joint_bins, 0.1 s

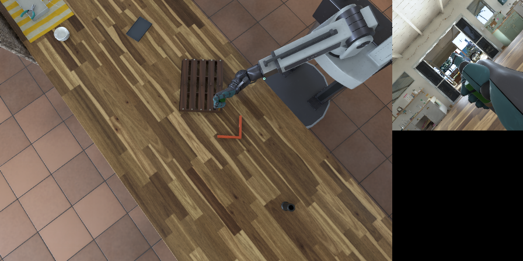R joints 21 65 52 132 -46 -52, 711 -91 229, 65 75 8, 74 -66 15, 0, tips 66 95 79, 21 36 76, 5 33 74, -11 33 74, -28 39 74. Torso joints 663. Base. Camera 1005 122 1434, -11 -17 -98, -79 61 -2

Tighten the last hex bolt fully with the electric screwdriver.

128 128 128 128 128 128 0 128 128 128 128 128 128 128 128 128 128 128 128 128 128 128 128 128 128 128
